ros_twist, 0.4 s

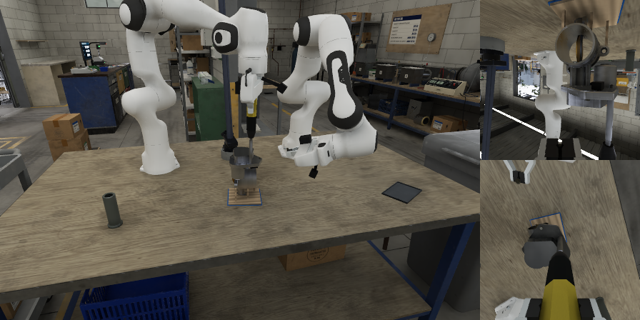R 466 -10 1127, 0 0 -100, 90 -43 0, 30. L 453 140 952, -55 -79 -27, 82 -57 -3, 3. Camera 1310 -239 1325, -89 20 -40, 22 98 -1

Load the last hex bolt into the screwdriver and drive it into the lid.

right_twist: {linear: {x: 0.000, y: 0.000, z: 0.000}, angular: {x: 0.00, y: 0.00, z: 0.00}}
right_gripper: {position: 0.000}
left_twist: {linear: {x: -0.018, y: -0.038, z: 0.018}, angular: {x: -0.05, y: -0.01, z: -0.01}}
left_gripper: {position: 0.001}
